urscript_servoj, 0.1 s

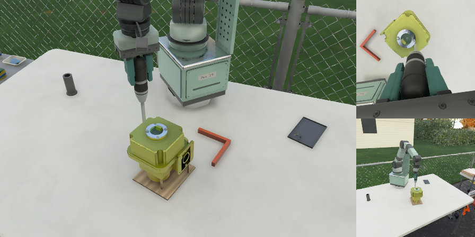R joints -59 25 -12 89 5 68 135, 323 348 385, 0 0 -100, 100 1 0, 35. Camera 514 995 810, -32 -69 -65, -91 42 0
servoj([-1.0226, 0.4285, -0.2176, 1.5450, 0.0952, 1.1795, 2.3482])
rq_move(159)

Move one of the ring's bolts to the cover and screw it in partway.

servoj([-1.0302, 0.4345, -0.2181, 1.5278, 0.0949, 1.1929, 2.3670])
rq_move(255)
